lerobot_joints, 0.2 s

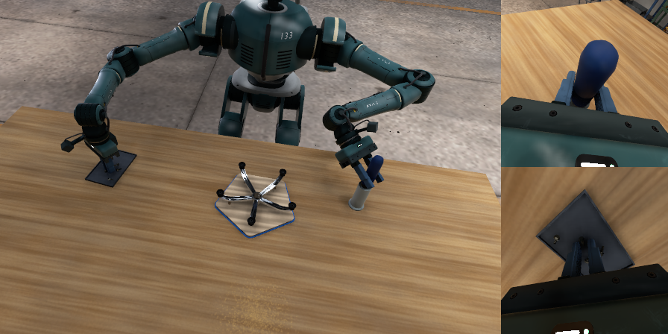R joints 69 54 -64 67 -104 93 43, 536 -434 16, 0 0 -100, -55 -84 0, 12. L joints 88 58 -96 117 25 -99 -77, 532 366 129, 63 62 -47, 70 -71 0, 31. Torso joints 259. Base. Camera 1185 67 808, -68 -5 -73, -15 99 6
{"right_j1.pos": 69.1, "right_j2.pos": 53.9, "right_j3.pos": -64.2, "right_j4.pos": 67.4, "right_j5.pos": -104.5, "right_j6.pos": 93.0, "right_j7.pos": 43.3, "right_grip.pos": 11, "left_j1.pos": 87.9, "left_j2.pos": 58.1, "left_j3.pos": -96.4, "left_j4.pos": 116.9, "left_j5.pos": 25.1, "left_j6.pos": -99.1, "left_j7.pos": -77.3, "left_grip.pos": 28, "t1.pos": 259.4, "forward.pos": 0.0, "left.pos": 0.0, "turn_left.pos": 0.0}

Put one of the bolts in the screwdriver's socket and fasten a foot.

{"right_j1.pos": 69.0, "right_j2.pos": 53.9, "right_j3.pos": -64.2, "right_j4.pos": 67.3, "right_j5.pos": -104.5, "right_j6.pos": 92.9, "right_j7.pos": 43.2, "right_grip.pos": 11, "left_j1.pos": 87.9, "left_j2.pos": 58.1, "left_j3.pos": -96.4, "left_j4.pos": 117.0, "left_j5.pos": 25.2, "left_j6.pos": -99.2, "left_j7.pos": -77.3, "left_grip.pos": 0, "t1.pos": 259.4, "forward.pos": -0.1, "left.pos": 0.2, "turn_left.pos": 0.0}
